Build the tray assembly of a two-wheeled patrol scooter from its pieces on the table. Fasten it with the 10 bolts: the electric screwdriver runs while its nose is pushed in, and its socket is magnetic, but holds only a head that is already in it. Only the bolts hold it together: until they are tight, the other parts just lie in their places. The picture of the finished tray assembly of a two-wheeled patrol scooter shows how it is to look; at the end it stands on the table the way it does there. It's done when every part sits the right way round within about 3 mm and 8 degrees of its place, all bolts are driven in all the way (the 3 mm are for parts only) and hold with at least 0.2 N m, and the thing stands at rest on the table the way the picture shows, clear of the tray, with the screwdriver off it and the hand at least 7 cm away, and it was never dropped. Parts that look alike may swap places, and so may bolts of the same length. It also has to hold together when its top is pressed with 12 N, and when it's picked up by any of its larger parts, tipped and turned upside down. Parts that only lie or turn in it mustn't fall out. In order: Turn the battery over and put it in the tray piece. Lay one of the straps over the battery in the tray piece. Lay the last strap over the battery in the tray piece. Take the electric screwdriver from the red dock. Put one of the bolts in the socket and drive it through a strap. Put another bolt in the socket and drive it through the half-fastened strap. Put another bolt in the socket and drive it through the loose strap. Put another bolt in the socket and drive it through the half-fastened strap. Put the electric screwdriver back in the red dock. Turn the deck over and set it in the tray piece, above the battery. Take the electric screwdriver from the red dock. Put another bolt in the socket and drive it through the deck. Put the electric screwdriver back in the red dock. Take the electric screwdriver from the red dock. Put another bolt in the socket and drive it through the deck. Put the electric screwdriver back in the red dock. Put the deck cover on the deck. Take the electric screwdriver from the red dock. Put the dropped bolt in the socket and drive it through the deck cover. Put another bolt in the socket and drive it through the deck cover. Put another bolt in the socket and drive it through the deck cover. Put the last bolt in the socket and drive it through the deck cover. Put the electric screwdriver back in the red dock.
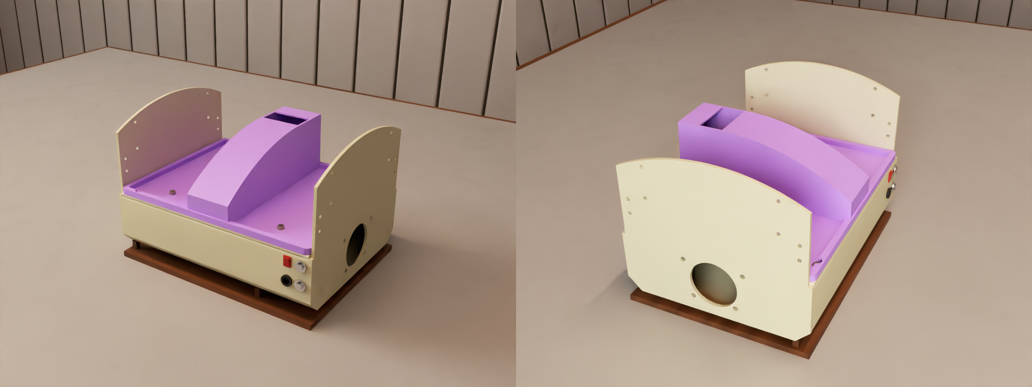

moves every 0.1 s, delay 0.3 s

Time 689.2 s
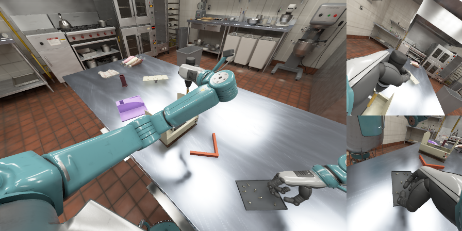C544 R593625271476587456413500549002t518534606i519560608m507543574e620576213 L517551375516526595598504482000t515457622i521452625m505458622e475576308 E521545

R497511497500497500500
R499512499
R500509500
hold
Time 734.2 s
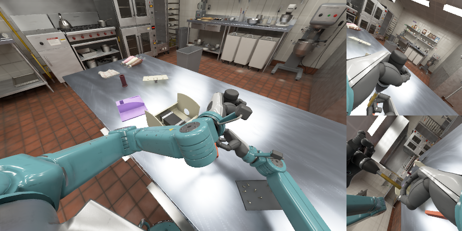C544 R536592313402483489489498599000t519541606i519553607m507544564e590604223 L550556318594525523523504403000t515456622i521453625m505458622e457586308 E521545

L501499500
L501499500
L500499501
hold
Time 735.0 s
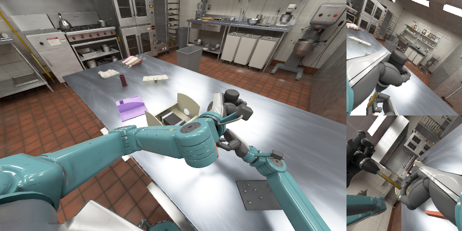C544 R536592313402483489489498599000t519541606i519553607m507544564e590604223 L551556318594525523522504403000t515456622i521453625m505458622e457586308 E521545

L500499499
L501499499
hold
L501499500
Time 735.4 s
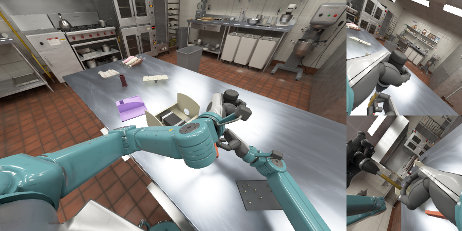C544 R536592313402483489489498599000t519541606i519553607m507544564e590604223 L550556317594525523523504403000t515456622i521453625m505458622e457586308 E521545

L501499500
L501500501500500501500
L500500501
L499500501
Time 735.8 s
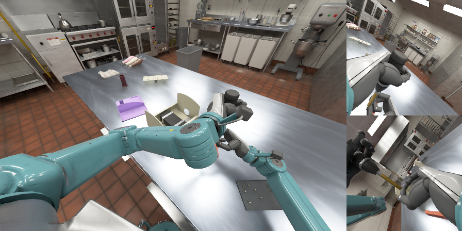C544 R536592313402483489489498599000t519541606i519553607m507544564e590604223 L551556317594525523522504403000t515456622i521453625m505458622e457586308 E521545

L498500500
hold
L499500499
hold
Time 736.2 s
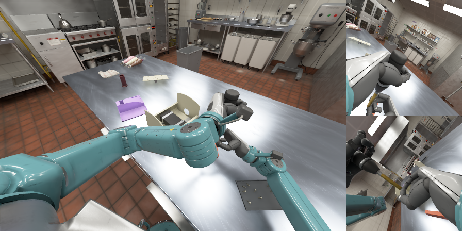C544 R536592313402483489489498599000t519541606i519553607m507544564e590604223 L551556318594525523522504403000t515456622i521453625m505458622e457586308 E521545

hold
L500500499
hold
L501498500
L501493500
L501488501
L501486502
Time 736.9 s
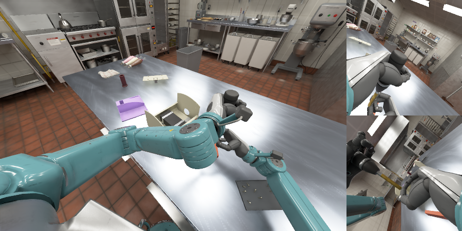C544 R536592313402483489489498599000t518541606i519553607m507544564e590604223 L550556317594525523522504403000t515456622i521453625m505458622e457586308 E521545

R500501499t499502499i500498500 L501488503e504492506
hold
R500500500 L500501499
hold
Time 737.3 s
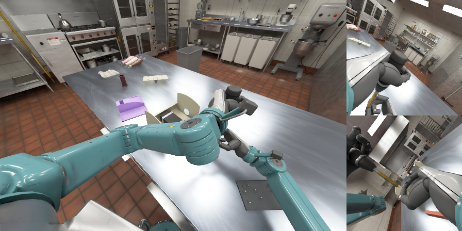C544 R536592313402483489489498599000t519542606i519552606m507544564e590604223 L551553318594525523522504403000t515456622i521453625m505458622e459584309 E521545

Rt500503498i500498499
hold
hold
hold
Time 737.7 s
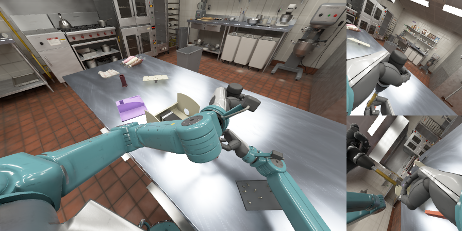C544 R536592313402483489489498599000t518541606i519552607m507544564e590604223 L551552318594525523522504403000t515456622i521453625m505458622e460583309 E521545

hold
hold
hold
hold
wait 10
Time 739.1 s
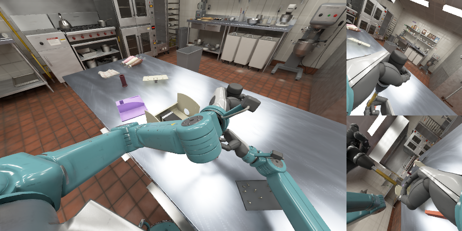C544 R536592313402483489489498599000t518541606i519552607m507544564e590604223 L551552318594525523522504403000t515456622i521453625m505458622e460584309 E521545

hold
hold
hold
hold
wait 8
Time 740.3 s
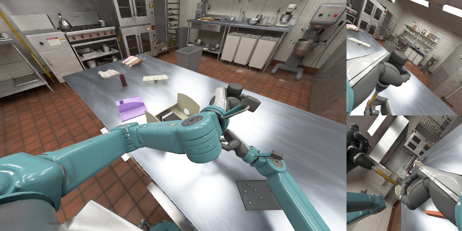C544 R536592313402483489489498599000t518541606i519552607m507544564e590604223 L551552318594525523522504403000t515456622i521453625m505458622e460584309 E521545

hold
hold
hold
hold
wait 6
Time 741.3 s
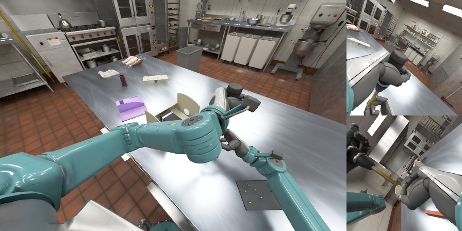C544 R536592313402483489489498599000t518541606i519552607m507544564e590604223 L551552318594525523522504403000t515456622i521453625m505458622e460584309 E521545

hold
hold
hold
hold
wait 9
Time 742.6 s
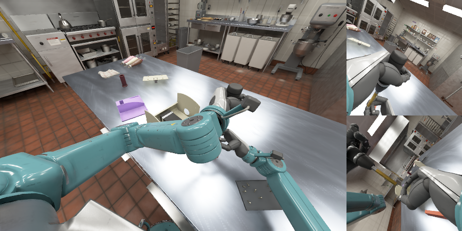C544 R536592313402483489489498599000t518541606i519552607m507544564e590604223 L551552318594525523522504403000t515456622i521453625m505458622e460584309 E521545

hold
hold
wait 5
L499500500
R507502497t500502499i500499500m500500502 L494499504500497501500
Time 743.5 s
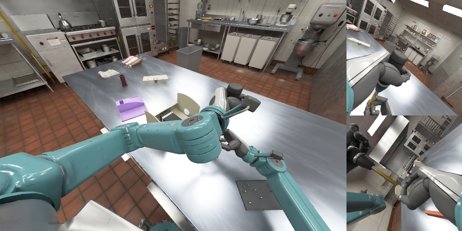C544 R536592313402483489489498599000t518541606i519552607m507544564e590604223 L551552318594525523522504403000t515456622i521453625m505458622e460584309 E521545

R516505494t500498500i500503500 L486499510500494501500
R519500494501497498500t500494501i499507501m500499507 L478499516500490500500
R516490495502493494500t500493501i499508501m500500505 L472499520500486500500
R511474498503488489500 L468499524500483501500e491499503
R505459500504482484500m499500502 L468499525500483501500
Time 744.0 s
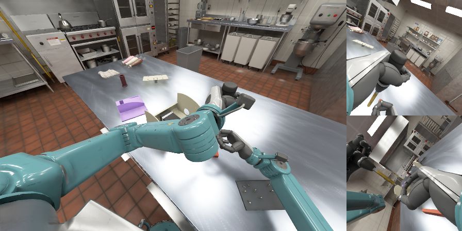C544 R540594312402483488489498599000t518541606i519553607m507544566e591604222 L547552321592525528528504404000t515456622i521453625m505458622e458584309 E521545

R506456498506478482500m499500502 L468498526500483500500e490497504
R512464494507477481500m500500502 L469499526500483500500
R521476487509478482500m500500502 L471499525500483501500e497507495
R529488481511478483500m500500502 L471499525499483501500e502514489
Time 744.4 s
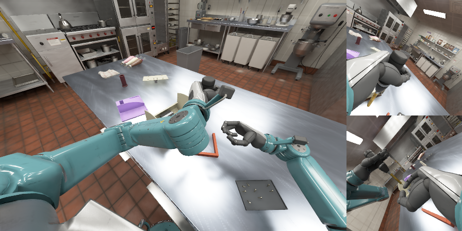C544 R544582310405502468467496595002t518535607i518560608m506544571e600595229 L533551332583525549550504413000t515456622i521453625m505458622e454584310 E521545

R529503479513478485500 L471499524499483501500e502512491
R525517482514478487500 L470499524500483501500e502509493
R519529486516477489500 L470499524500483501500
R515537489518477490500e495493513 L471500523500483500500e499504497
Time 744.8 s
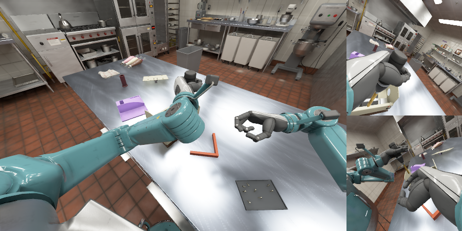C544 R555575303425531442438497578003t518534607i518560608m506543574e606580242 L520551344569525568570504428000t515456622i521453625m505458622e452587308 E521545

R512542491519477490500e498491510 L477509519500487500500e498511490
R512544492519478490500e501490507 L485521512500492500500
R512544491519478491500 L491532506500495501500e490521480
R511543491519478491500e502495501 L495539503e488525473
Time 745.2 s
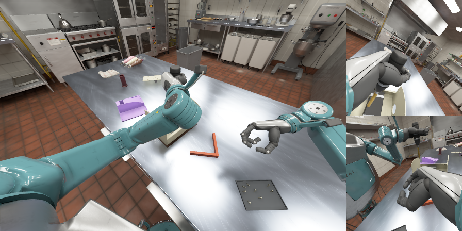C544 R564589296453557432415493553003t518534607i518560608m506543574e606575248 L507551355550525583585504447000t515456622i521453625m505458622e452590306 E521545

R510541491517479491500 L498542501
R511539491516482492500 L499542499
R508534493511488495500e502505494 L500541499e484512484
R504526497505495498500 L500538498
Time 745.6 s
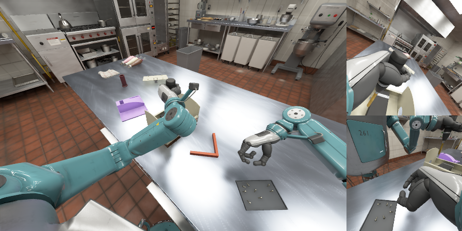C544 R570608293484579441402496521003t518534607i518560608m506543574e606572249 L503566358545525586588505452000t515456622i521453625m505458622e448599297 E521545

R501515499 L499531499499500500500
L500524499
R500501500 L501513499
hold
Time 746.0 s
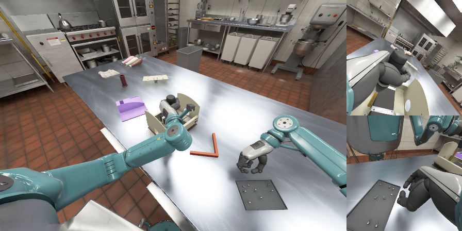C544 R573622291497586450400500506003t518534607i518560608m506543574e606574248 L503583357545525586588505452000t515456622i521453625m505458622e441604290 E521545

L500500500499500500500
hold
hold
hold
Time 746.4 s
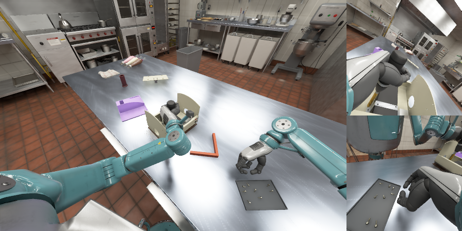C544 R573622291497587450400500506003t518534607i518560608m506543574e606574248 L503588357545525586588505452000t515456622i521453625m505458622e440606287 E521545

hold
hold
hold
hold
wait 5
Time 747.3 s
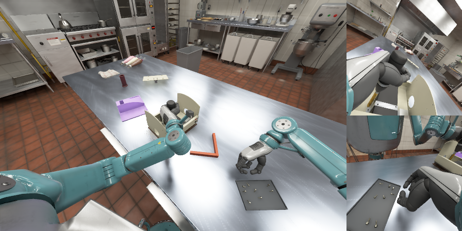C544 R573622291497587450400500506003t518534607i518560608m506543574e606574248 L503588357545525585588504452000t515456622i521453625m505458622e440606287 E521545

hold
hold
hold
hold
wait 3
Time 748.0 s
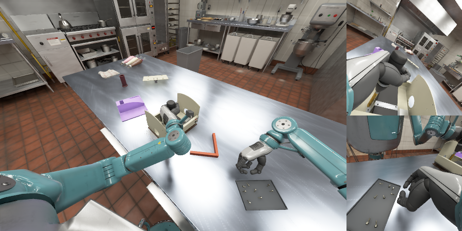C544 R573622291497587450400500506003t518534607i518560608m506543574e606574248 L503588357545525585588504452000t515456622i521453625m505458622e440606287 E521545

hold
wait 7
Li496534476
hold
hold
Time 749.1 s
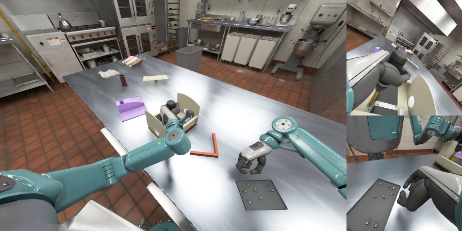C544 R573622291497587450400500506003t518534607i518560608m506543574e606574248 L503588357545525585588504452000t515456622i521453625m505458622e440606287 E521545

hold
hold
hold
hold
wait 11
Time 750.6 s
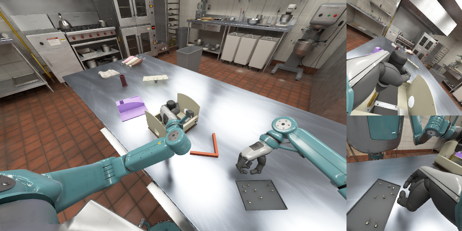C544 R573622291497587450400500506003t518534607i518560608m506543574e606574248 L503588357545525585588504452000t515456622i521453625m505458622e440606287 E521545

hold
hold
hold
hold
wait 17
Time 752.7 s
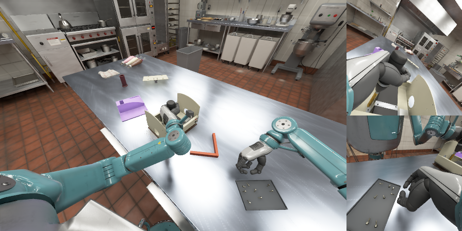C544 R573622291497587450400500506003t518534607i518560608m506543574e606574248 L503588357545525585588504452000t515456622i521453625m505458622e440606287 E521545

hold
hold
hold
hold
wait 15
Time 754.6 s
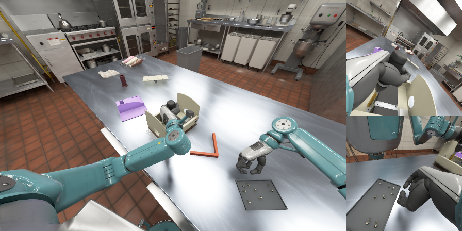C544 R573622291497587450400500506003t518534607i518560608m506543574e606574248 L503588357545525585588504452000t515456622i521453625m505458622e440606287 E521545

hold
hold
hold
hold
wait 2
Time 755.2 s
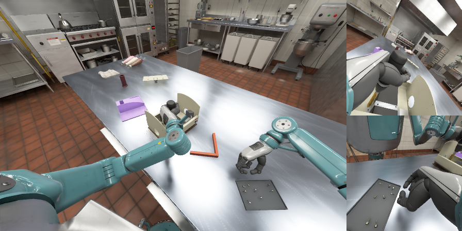C544 R573622291497587450400500506003t518534607i518560608m506543574e606574248 L503588357545525585588504452000t515456622i521453625m505458622e440606287 E521545

hold
hold
hold
hold
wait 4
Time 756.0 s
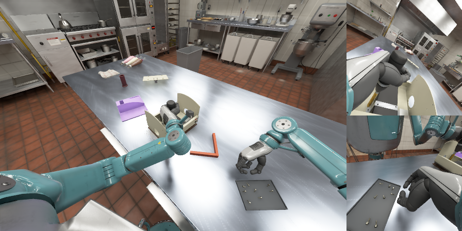C544 R573622291497587450400500506003t518534607i518560608m506543574e606574248 L503588357545525585588504452000t515456622i521453625m505458622e440606287 E521545

hold
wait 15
L501502500
L503504502500500500500e500499503
L504505502
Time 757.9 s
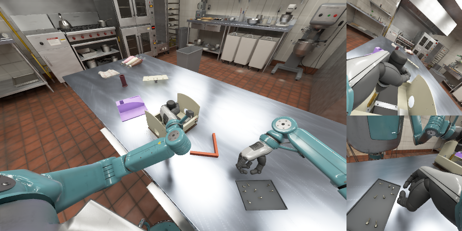C544 R573622291497587450400500506003t518534607i518560608m506543574e606574248 L503588357545525585588504452000t515456622i521453625m505458622e440606287 E521545

L503504501
L502504500
L501504499
L501503499
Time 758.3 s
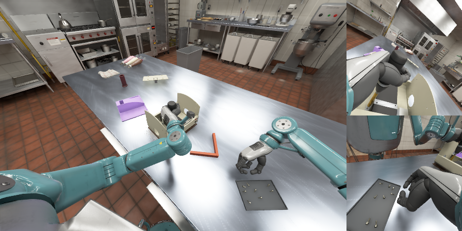C544 R573622291497587450400500506003t518534607i518560608m506543574e606574248 L504590358545525586588504452000t515456622i521453625m505458622e440606287 E521545

L501503500
L500502500
L500499500
hold
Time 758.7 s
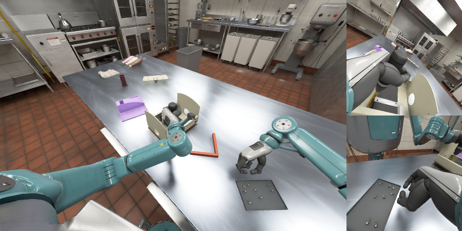C544 R573622291497587450400500506003t518534607i518560608m506543574e606574248 L505591358545525586588504452000t515456622i521453625m505458622e440606287 E521545

L500499500
hold
hold
hold
hold
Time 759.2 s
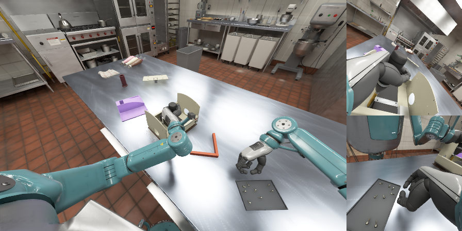C544 R573622291497587450400500506003t518534607i518560608m506543574e606574248 L505591358545525586588504452000t515456622i521453625m505458622e440606287 E521545

hold
hold
L500498500
L499498500
L499498500500500500500
L499500500
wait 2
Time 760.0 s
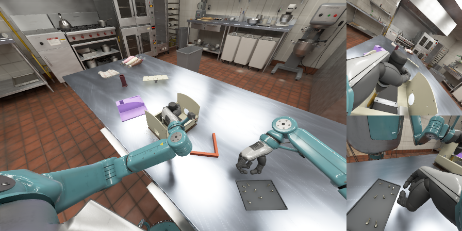C544 R573622291497587450400500506003t518534607i518560608m506543574e606574248 L504591358545525586588504452000t515456622i521453625m505458622e440606287 E521545

L500501500
hold
hold
L500499500
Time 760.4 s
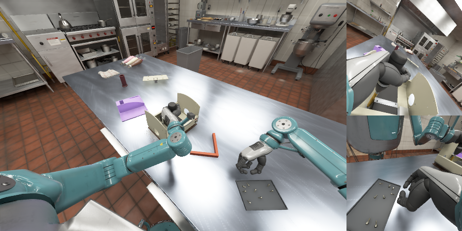C544 R573622291497587450400500506003t518534607i518560608m506543574e606574248 L504591358545524586588504452000t515456622i521453625m505458622e440606287 E521545

hold
hold
hold
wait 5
L500499500
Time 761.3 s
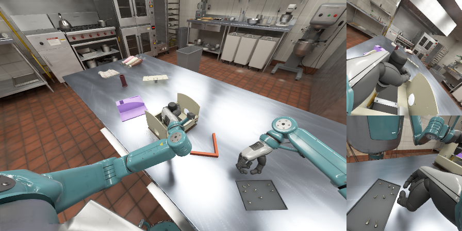C544 R573622291497587450400500506003t518534607i518560608m506543574e606574248 L504591358545524586588504452000t515456622i521453625m505458622e440606287 E521545

L500498500
L500498499
hold
L500501499
hold
L500501499
hold
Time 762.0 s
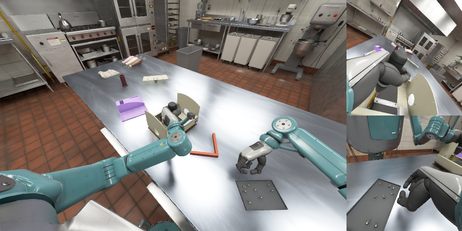C544 R573622291497587450400500506003t518534607i518560608m506543574e606574248 L504591358545524586588504452000t515456622i521453625m505458622e440606287 E521545

hold
L499500500
L499501500
hold
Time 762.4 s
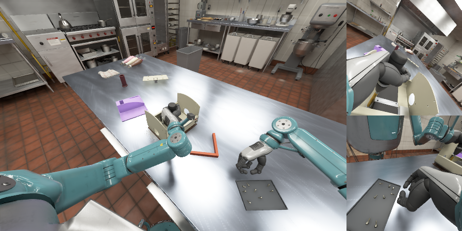C544 R573622291497587450400500506003t518534607i518560608m506543574e606574248 L504591358545524586588504452000t515456622i521453625m505458622e440606286 E521545

L500501500
L500502500
L500503499
L501502499
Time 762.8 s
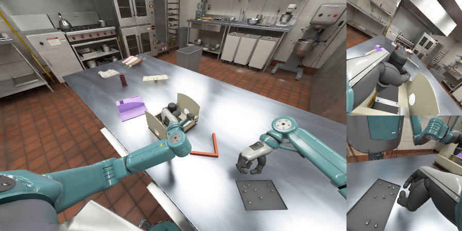C544 R573622291497587450400500506003t518534607i518560608m506543574e606574248 L504592358545524586588504452000t515456622i521453625m505458622e440606286 E521545

L500499500
hold
hold
hold
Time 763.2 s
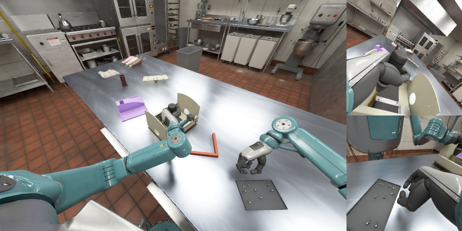C544 R573622291497587450400500506003t518534607i518560608m506543574e606574248 L504593357545525586588504452000t515456622i521453625m505458622e440607286 E521545

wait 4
L500500500
L500500501
L499500501
hold
L499500499
L499500498
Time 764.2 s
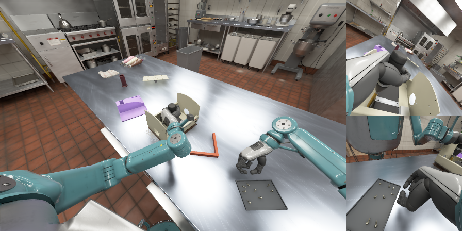C544 R573622291497587450400500506003t518534607i518560608m506543574e606574248 L504592358545524586588504452000t515456622i521453625m505458622e440607286 E521545

hold
L501500499
L502500499
L502500500
